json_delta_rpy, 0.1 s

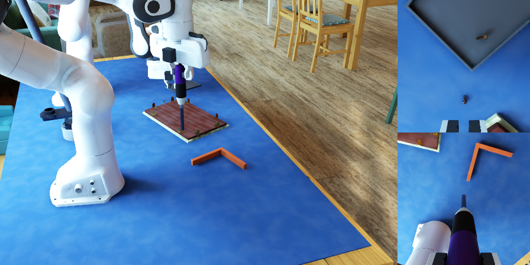R 334 -341 333, 0 0 -100, 55 -84 0, 31. L 431 221 57, 0 0 -100, 90 -43 0, 9. Camera 60 -1442 758, 25 84 -49, 96 -29 -2

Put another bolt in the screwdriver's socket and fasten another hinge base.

{"right": {"grip": 0.00}, "left": {"position": {"x": 1.1, "y": 1.6, "z": -8.1}, "rotation": {"roll": 0.0, "pitch": 0.1, "yaw": 1.0}}}
